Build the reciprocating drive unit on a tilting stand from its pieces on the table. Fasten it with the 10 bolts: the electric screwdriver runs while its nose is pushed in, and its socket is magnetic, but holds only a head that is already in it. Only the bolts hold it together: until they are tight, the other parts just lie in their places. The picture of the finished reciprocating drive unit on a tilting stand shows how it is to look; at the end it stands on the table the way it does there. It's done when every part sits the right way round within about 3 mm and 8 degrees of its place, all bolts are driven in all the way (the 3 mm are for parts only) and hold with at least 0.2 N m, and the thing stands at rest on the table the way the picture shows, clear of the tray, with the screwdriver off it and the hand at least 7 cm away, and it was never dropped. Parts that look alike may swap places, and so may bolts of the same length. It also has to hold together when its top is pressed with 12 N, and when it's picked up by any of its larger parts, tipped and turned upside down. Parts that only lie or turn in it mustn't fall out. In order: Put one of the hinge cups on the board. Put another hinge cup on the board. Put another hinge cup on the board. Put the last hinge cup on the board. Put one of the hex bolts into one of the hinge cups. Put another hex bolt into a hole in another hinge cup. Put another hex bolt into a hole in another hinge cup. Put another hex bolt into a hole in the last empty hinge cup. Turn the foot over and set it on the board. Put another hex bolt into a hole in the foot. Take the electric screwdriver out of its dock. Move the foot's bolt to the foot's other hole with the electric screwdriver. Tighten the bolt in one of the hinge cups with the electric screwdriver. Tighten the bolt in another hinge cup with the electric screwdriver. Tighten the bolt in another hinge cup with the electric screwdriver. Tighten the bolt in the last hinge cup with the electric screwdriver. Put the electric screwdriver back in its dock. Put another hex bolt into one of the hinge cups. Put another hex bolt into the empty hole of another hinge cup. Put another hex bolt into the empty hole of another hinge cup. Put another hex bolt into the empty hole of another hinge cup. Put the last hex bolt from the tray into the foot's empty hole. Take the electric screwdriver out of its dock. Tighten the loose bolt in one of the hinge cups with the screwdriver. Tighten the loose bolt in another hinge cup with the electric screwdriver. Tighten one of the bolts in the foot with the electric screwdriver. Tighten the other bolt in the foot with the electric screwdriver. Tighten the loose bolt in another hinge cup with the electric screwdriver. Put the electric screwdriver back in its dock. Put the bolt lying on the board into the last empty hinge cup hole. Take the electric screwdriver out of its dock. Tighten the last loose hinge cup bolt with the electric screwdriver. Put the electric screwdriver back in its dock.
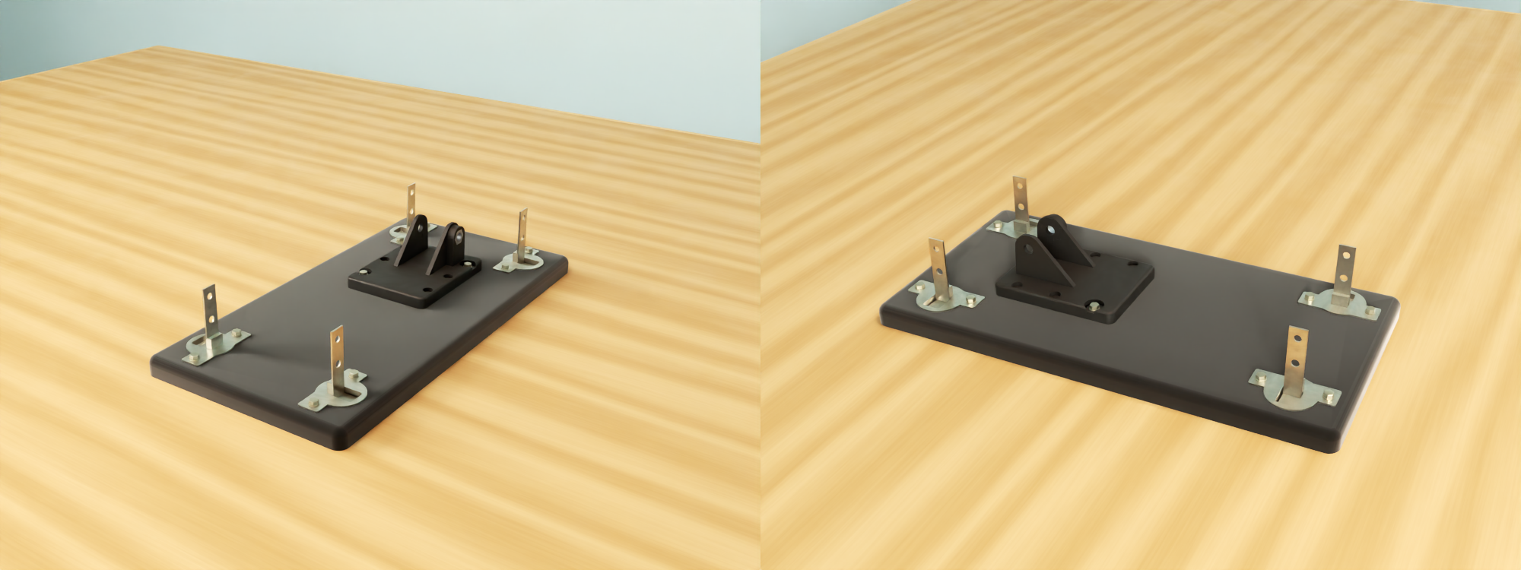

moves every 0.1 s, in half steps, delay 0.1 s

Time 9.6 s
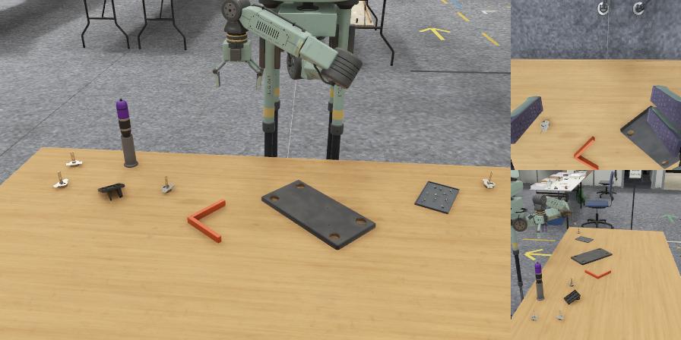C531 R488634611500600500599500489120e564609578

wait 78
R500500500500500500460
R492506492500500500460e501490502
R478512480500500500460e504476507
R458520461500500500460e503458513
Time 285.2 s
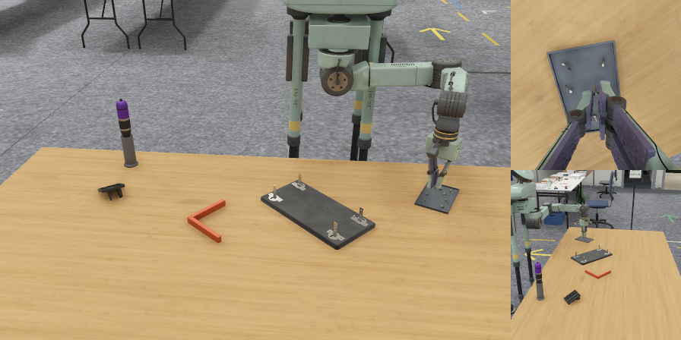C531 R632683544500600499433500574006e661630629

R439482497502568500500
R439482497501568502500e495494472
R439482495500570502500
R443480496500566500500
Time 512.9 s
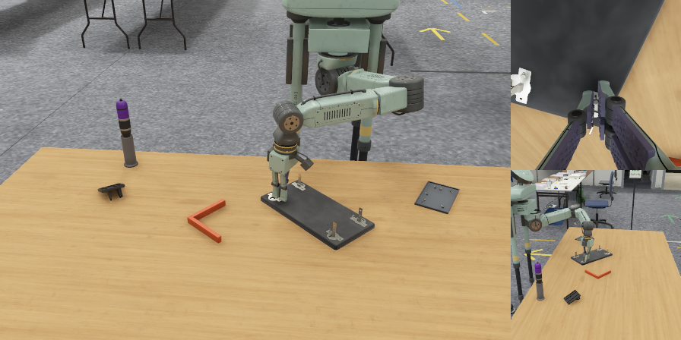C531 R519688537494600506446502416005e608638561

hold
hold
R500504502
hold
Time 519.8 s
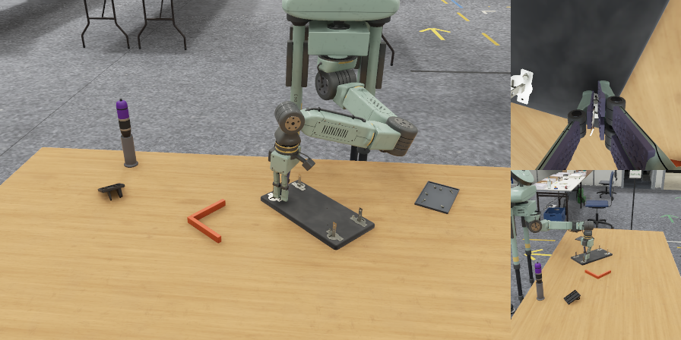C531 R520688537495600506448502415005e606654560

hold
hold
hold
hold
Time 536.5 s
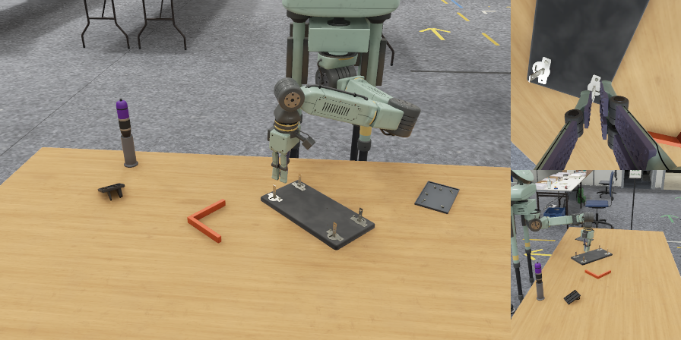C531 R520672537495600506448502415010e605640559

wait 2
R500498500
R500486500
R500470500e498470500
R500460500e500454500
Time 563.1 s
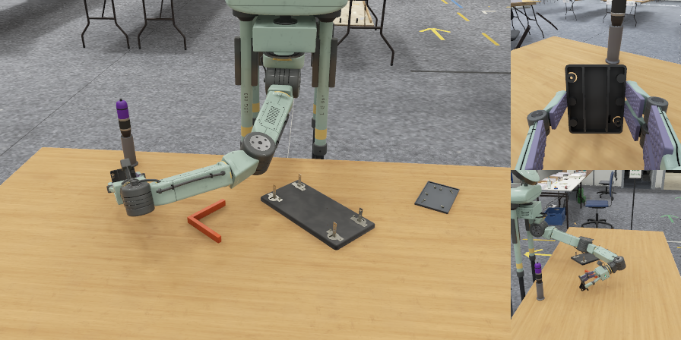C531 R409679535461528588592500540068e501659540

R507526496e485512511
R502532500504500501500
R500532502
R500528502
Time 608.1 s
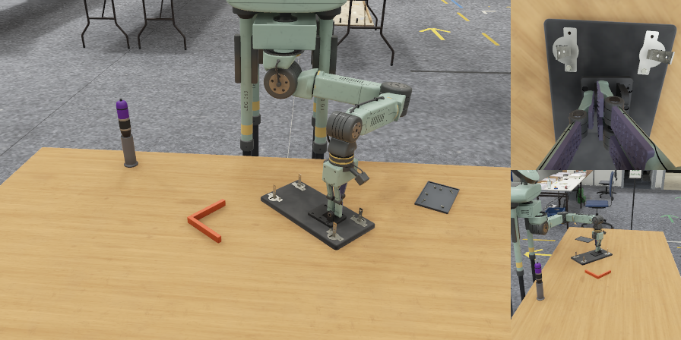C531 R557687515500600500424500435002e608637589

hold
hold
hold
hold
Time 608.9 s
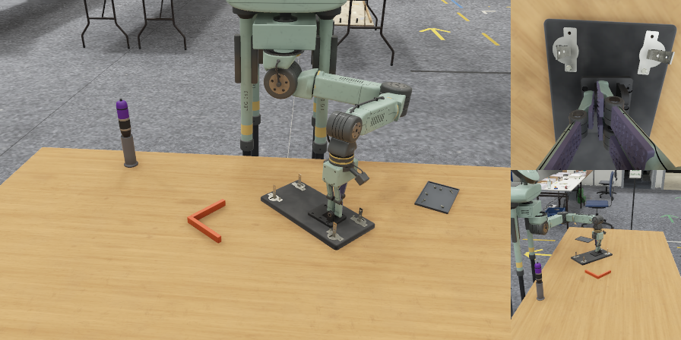C531 R557687515500600500424500435002e608637589

hold
hold
hold
hold
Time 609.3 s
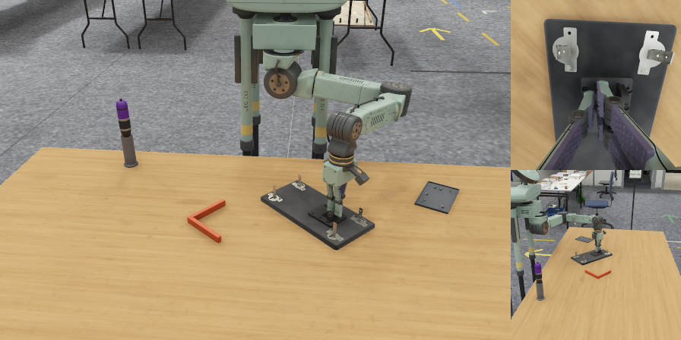C531 R557687515500600500424500435002e608637589

hold
hold
hold
hold
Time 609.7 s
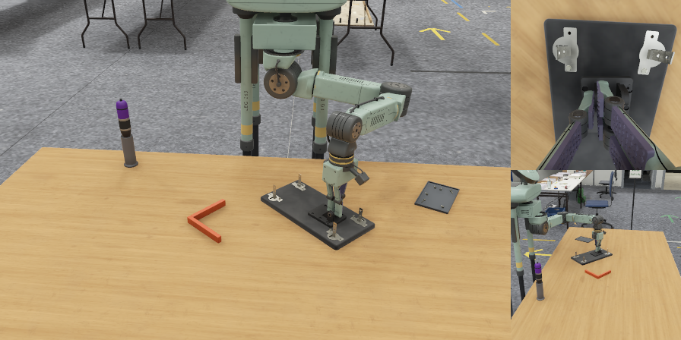C531 R557687515500600500424500435002e608637589

hold
hold
hold
hold
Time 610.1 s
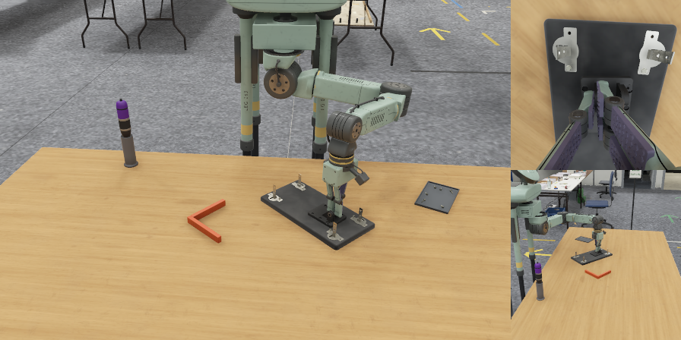C531 R557687515500600500424500435002e608637589

hold
hold
hold
hold
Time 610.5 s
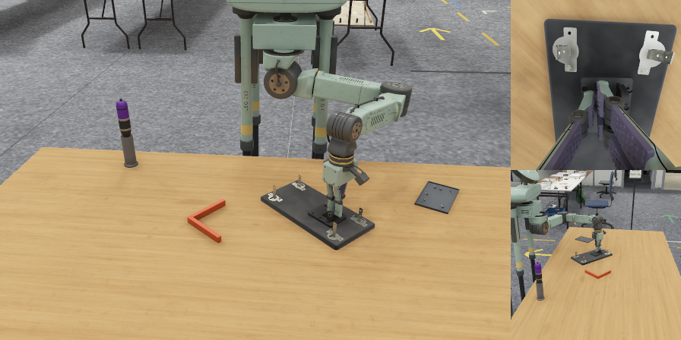C531 R557687515500600500424500435002e608637589

hold
R500502500500500500514
R500502500500500500511
hold
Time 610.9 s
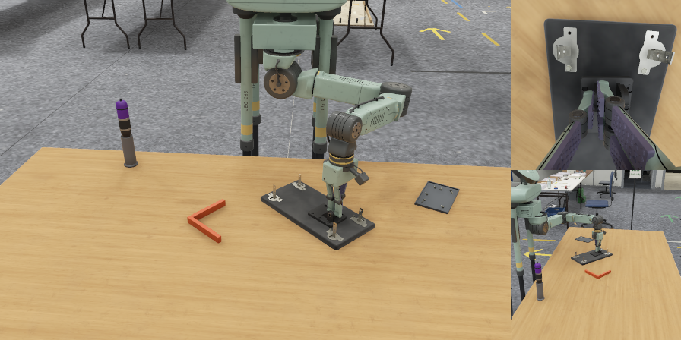C531 R557688515500600500424500435013e608637589

hold
hold
R500492500
R498480500
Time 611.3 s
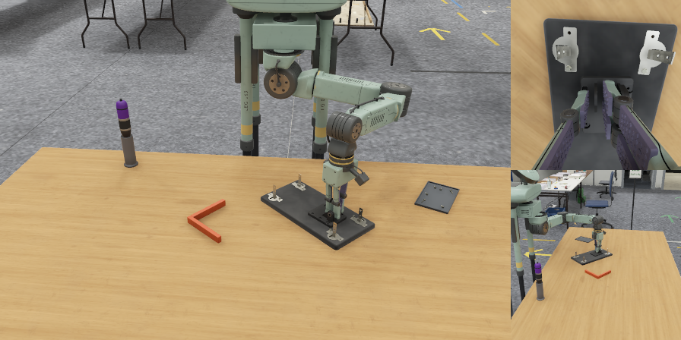C531 R557687515500600500424500435017e608637589

R498462500e499474496
R498446501
R496430501e499450496
R495426503e496430499
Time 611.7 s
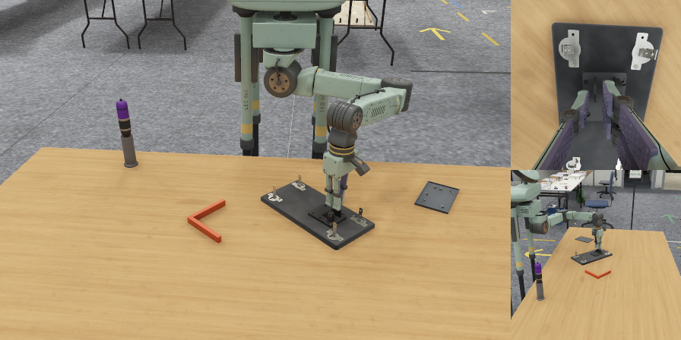C531 R556677516500600500424500435017e608631588

R498436500e496434501
R500452498
R503472497
hold
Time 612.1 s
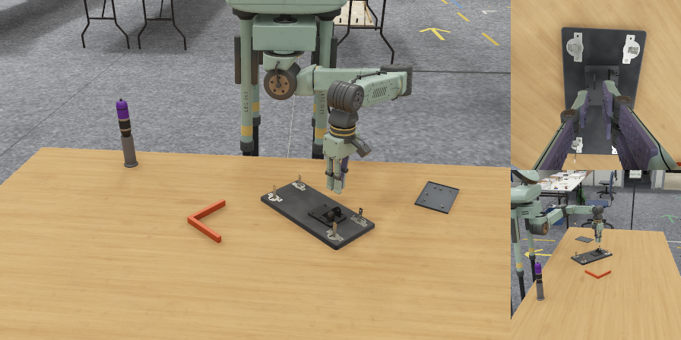C531 R556666515500600500424500435017e607621588

hold
hold
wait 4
B498503500
B495509500
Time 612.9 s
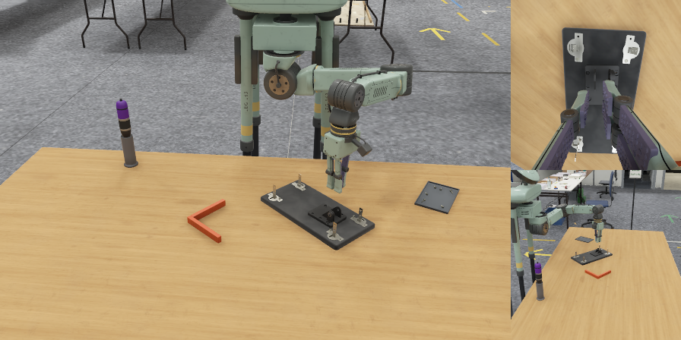C531 R556667515500600500424500435017e608621588

B491517500
B487524499
B483530499
B481535499
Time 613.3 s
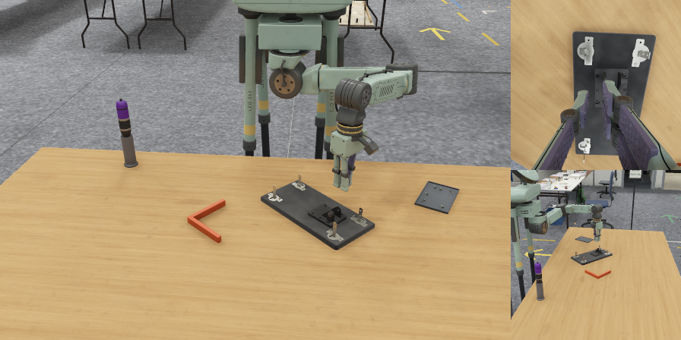C531 R564667518500600500424500435017e617621592

B479539499
B478541499
B476543499
B477541499
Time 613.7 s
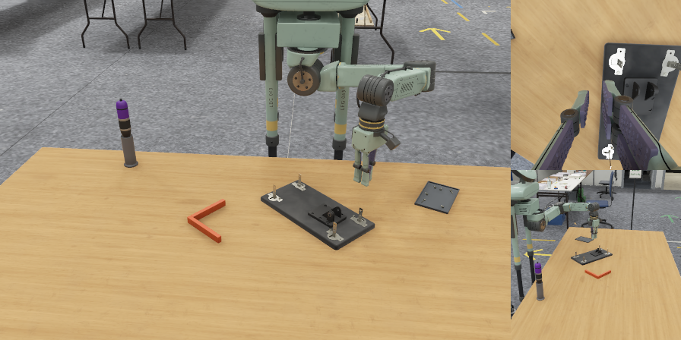C531 R580667525500600500424500435017e634621599

B479539499
R498500500 B481535500
B484529500
B487523500
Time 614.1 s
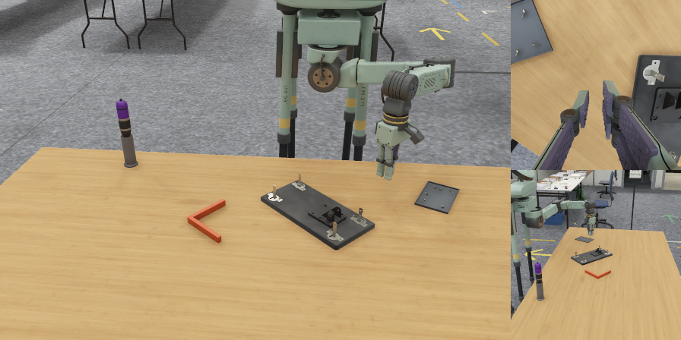C531 R598667533500600500424500435017e650621606

B491516499
B496508500
hold
hold
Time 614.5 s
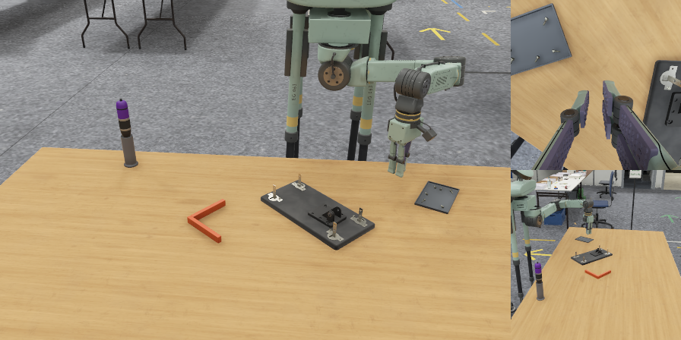C531 R603667535500600500424500435017e654621607

hold
hold
hold
hold
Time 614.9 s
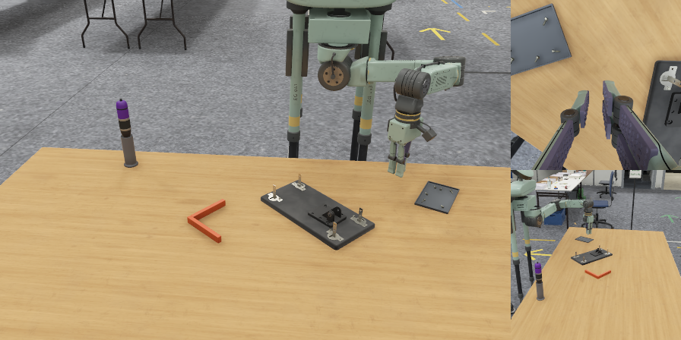C531 R602667535500600500424500435017e654621607

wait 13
R502502500500498500495
R508506502500488500500
R518512502500474500500
R532520506500458500500
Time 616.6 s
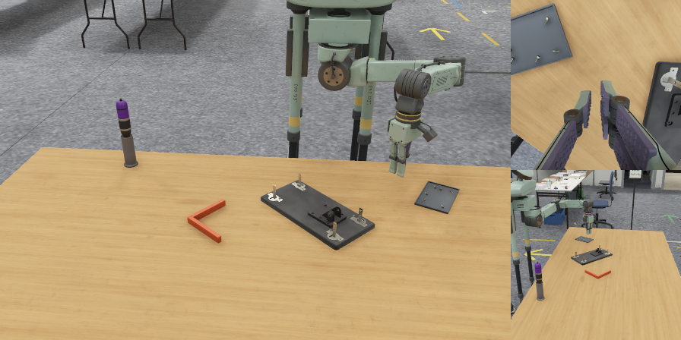C531 R603667535500600500428500431012e654622608

R541526508500444500500e513506530
R547530510500436500500
R547530510500434500500
R547532510500434500500e510508533
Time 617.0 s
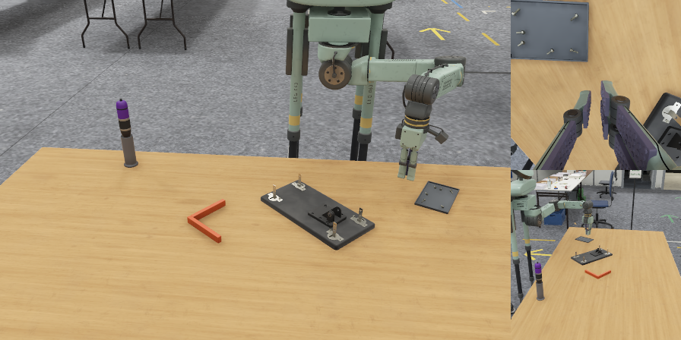C531 R612673536500600500460500408012e657624615

R547528510500434500500
R549528510500434500500
R548528508500434500500
R541530508500442500500e506508524
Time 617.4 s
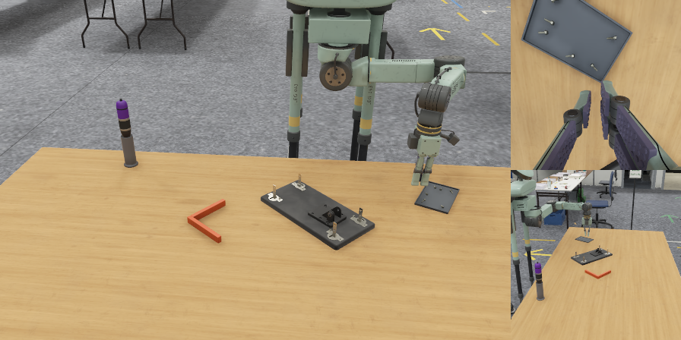C531 R622679538500600500511500401012e659626621

R535532507500450500500
R524532504500468498500
R512534501500484498500
R504526501
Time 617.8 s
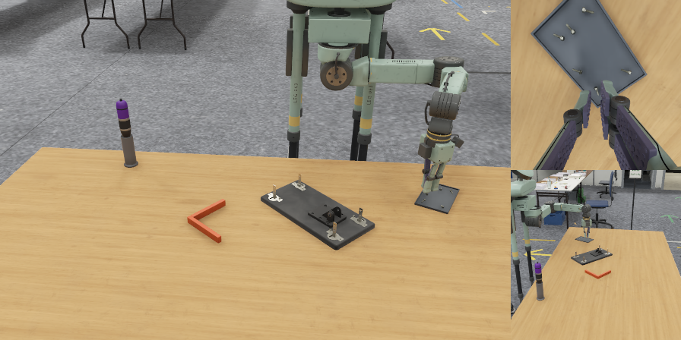C531 R628685539500600500535500406012e660629623

R500516502
hold
R500502500
hold
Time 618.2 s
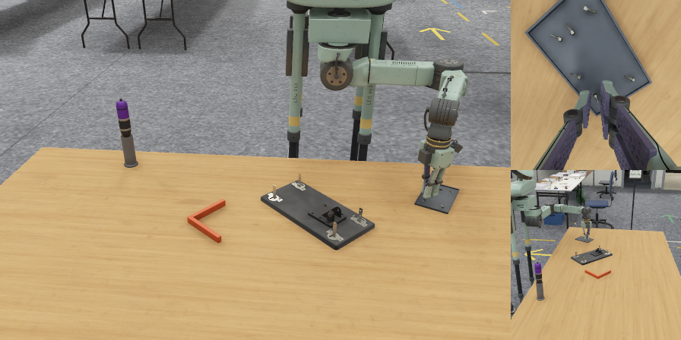C531 R628688539500600500536500407012e660630624

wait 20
R498508500500498502500
R498514500
R500522500500496500500
R500524500e500504498
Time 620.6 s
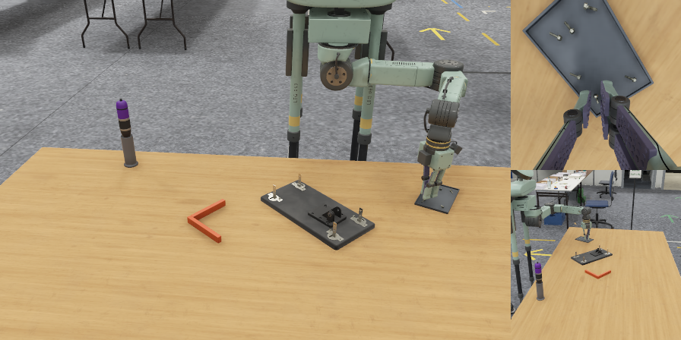C531 R628690539500600500537500407012e660632624

R498520500
R498512500
hold
R500502502
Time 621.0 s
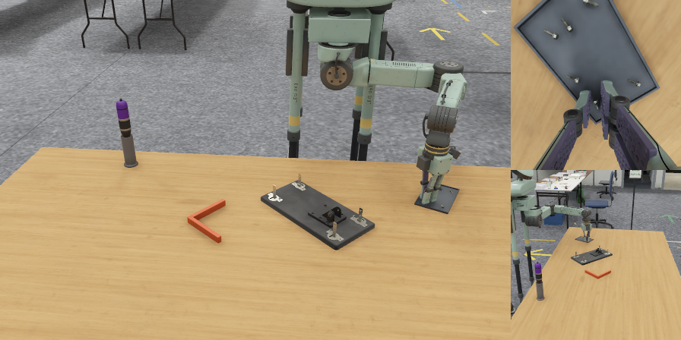C531 R627694539500600500538500408012e660632624

R500502502500500500488
hold
R500496500
R500500500
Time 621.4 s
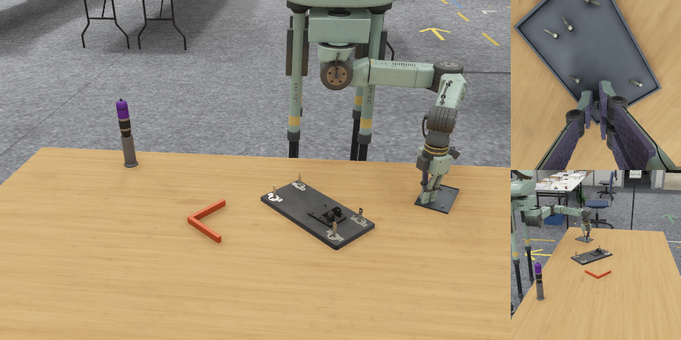C531 R627694539500600500538500408006e660632624

hold
R500504500
hold
hold
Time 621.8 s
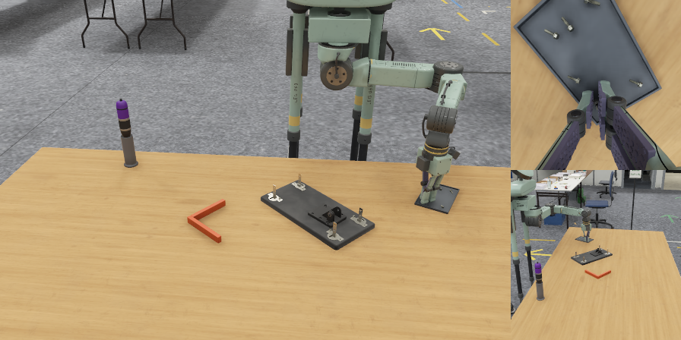C531 R627694539500600500538500408006e660632624

hold
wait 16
R500498500
R500494500
R500480498
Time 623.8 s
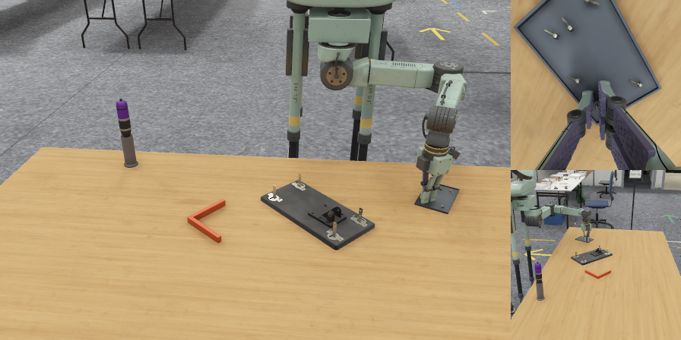C531 R627693539500600500538500408006e660632624

R497466497
R480452497500498500500
R459446500e496468484
R434448500500496500500
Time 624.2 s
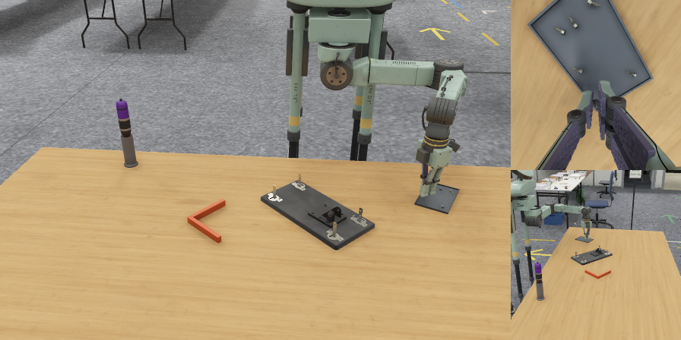C531 R622683539500600500539500408006e659628622

R414454497502494500500
R402460496502492500500e484474449
R396462495500492502500
R394466496500492502500e475472442
